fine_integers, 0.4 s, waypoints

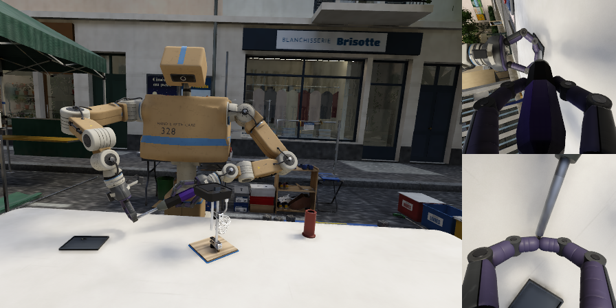R 388 -97 45, -15 32 -93, 76 64 9, 0, tips 0 -7 129, 0 6 129. L 320 34 108, 47 -81 -36, -15 32 -93, 27, tips 0 24 146, 0 -20 145. Base. Camera 1155 258 409, -99 -3 -14, -4 100 4
38843,-9709,4465,-11769,-25885,-3356,0,0,-718,12905,0,621,12942,31956,3384,10840,-5807,22827,-15614,2691,0,2362,14563,0,-1989,14548,0,0,0

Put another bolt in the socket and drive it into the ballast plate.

39025,-9632,4417,-11771,-25884,-3361,6,0,-328,12777,0,-386,12132,31964,3355,10906,-5793,22813,-15624,1233,0,-333,13368,0,1414,12844,1,-13,-1
